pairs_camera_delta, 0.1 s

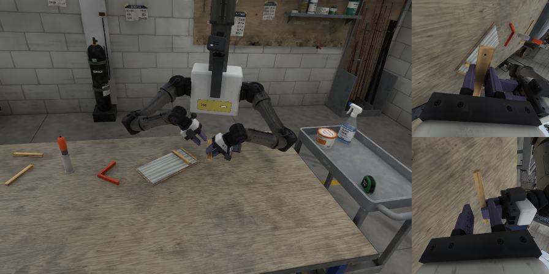R -22 14 1326, 65 67 37, 76 -52 -39, 31. L 22 75 1308, -75 53 40, -66 -64 -39, 21. Base. Camera 969, 6 -84 -54

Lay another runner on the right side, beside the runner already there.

R: position x=-25 y=+5 z=+6 rotation rx=+0.5 ry=-1.9 rz=+3.0 grip=-1 | L: position x=-12 y=+1 z=+9 rotation rx=+8.5 ry=-4.3 rz=-6.2 grip=-21 | base forward=+0 left=+0 turn_left=+0.0
